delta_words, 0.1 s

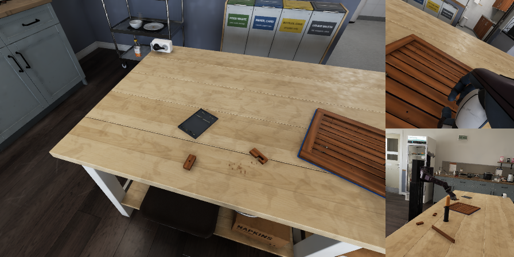R 570 471 298, -14 98 16, 66 -3 75, 5, tips 15 27 91, 15 51 92, 6 36 62, -8 33 56, -18 33 50. Base. Head 16 47. Camera 1307, 0 73 68, 100 0 0

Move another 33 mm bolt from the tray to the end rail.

R left 41 up 3 away 24 tipaway 3 cw 5 tipleft 3 close 1t500500500i500500500m500500500r500500500l500500500 B500500500
